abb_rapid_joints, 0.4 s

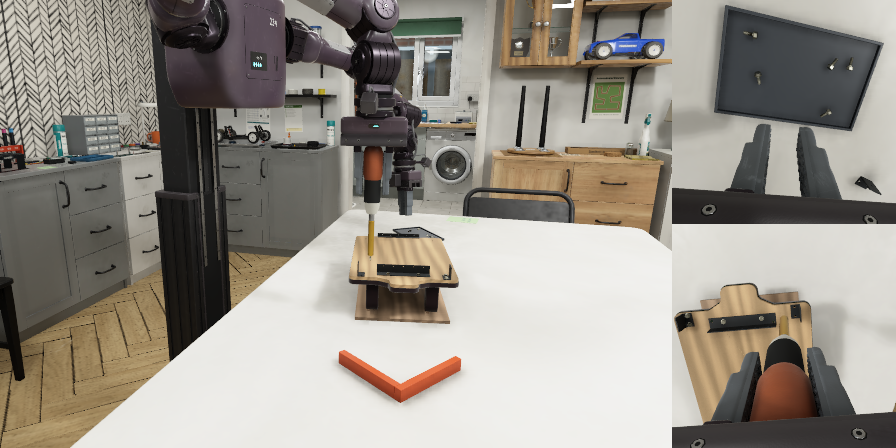R joints 114 42 -129 98 -66 14 34, 502 -252 249, 0 -1 -100, -95 -32 0, 34. L joints 73 71 -110 102 -48 -11 -12, 405 336 75, 10 -10 -99, 76 -63 14, 20. Torso joints 817. Base. Camera 778 -1045 395, -39 89 -25, 92 40 1
T_ROB_R: MoveAbsJ [114.2,42.4,-129.3,98.0,-65.5,14.3,34.0], vmax, fine, tool0;
T_ROB_R: g_MoveTo 34.5;
T_ROB_L: MoveAbsJ [73.1,70.8,-109.9,102.4,-47.5,-10.5,-12.4], vmax, fine, tool0;
T_ROB_L: g_MoveTo 19.7;
Set_torso [816.9];
Set_base [0.0,0.0,0.0];

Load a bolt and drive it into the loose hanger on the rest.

T_ROB_R: MoveAbsJ [114.4,42.5,-129.3,98.1,-65.6,14.3,34.0], vmax, fine, tool0;
T_ROB_R: g_MoveTo 0.4;
T_ROB_L: MoveAbsJ [71.9,65.5,-109.3,96.1,-53.9,-11.1,-1.3], vmax, fine, tool0;
Set_base [0.0,0.1,0.0];
